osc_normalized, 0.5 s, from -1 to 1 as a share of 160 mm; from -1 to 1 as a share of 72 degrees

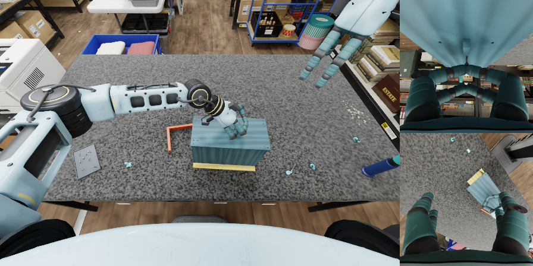R 453 -293 1208, 0 0 -100, -70 71 0, 112, tips 19 -66 131, 19 66 131, -19 66 131, -19 -66 131. L 434 -154 978, -5 -74 -67, 100 -6 0, 0, tips 19 6 109, 19 -6 109, -19 -6 109, -19 6 109. Base. Head 0 58. Camera 123 -1 1440, 53 0 -85, 0 -100 0

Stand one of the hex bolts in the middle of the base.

[0.000, 0.000, 0.000, 0.000, 0.000, 0.000, -1.00, 0.000, 0.000, 0.000, 0.000, 0.000, 0.000, 0.000, 0.000, 0.000, 0.000, 0.000, 0.000, 0.003, 0.053, 0.000, 0.095, -0.007, 0.003, 1.00, 0.000, 0.000, 0.000, 0.000, 0.000, 0.000, 0.000, 0.000, 0.000, 0.000, 0.000, 0.000, 0.000, 0.000, 0.000, 0.000, 0.000]
